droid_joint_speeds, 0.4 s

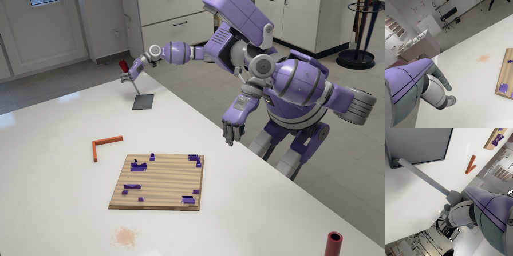R joints -7 55 53 90 -76 38 36, 434 -663 135, 76 -62 -20, 53 76 -37, 0, tips 35 64 102, 21 41 64, 6 40 64, -9 38 58. L joints 160 77 -96 119 81 -91 54, 471 331 319, 0 0 -100, -97 -25 0, 5, tips 15 -32 124, 15 -62 125, 7 -44 74, -10 -41 66. Torso joints 334. Base. Camera 1052 1083 983, -43 -72 -55, -84 54 -6

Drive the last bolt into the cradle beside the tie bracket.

[0.27, -0.36, 0.13, -0.04, 0.34, 0.14, -0.52, 1.00, 0.000, 0.000, 0.000, 0.000, 0.000, 0.000, 0.000, 0.000, 0.000, 0.000, 0.000, 0.000, 0.00, 0.00, 0.00, 0.00, 0.00, 0.00, 0.00, 0.94, 0.000, 0.000, 0.000, 0.000, 0.000, 0.000, 0.000, 0.000, 0.000, 0.000, 0.000, 0.000, 0.000, 0.000, 0.000, 0.000]
